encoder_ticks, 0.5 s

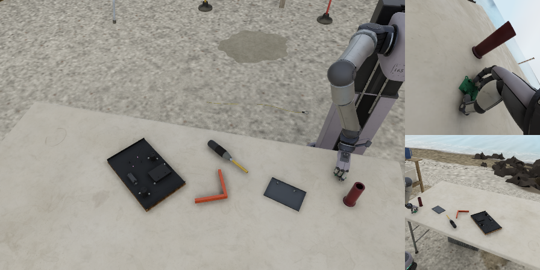R joints 97 28 19 113 8 52 -34, 418 -158 -3, 0 -1 -100, 99 -11 0, 21, tips 13 16 90, 14 63 91, 5 37 57, -8 34 51. Torso joints 823. Base. Camera 1270 -554 1125, -64 -15 -76, -21 98 -1
3154,2362,2263,3337,2143,2637,1663,21,13,16,90,14,63,91,5,37,57,-8,34,51,823,0,0,2048

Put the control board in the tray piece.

3156,2364,2262,3340,2143,2635,1663,13,14,22,90,14,58,91,5,37,56,-8,35,49,823,0,0,2048
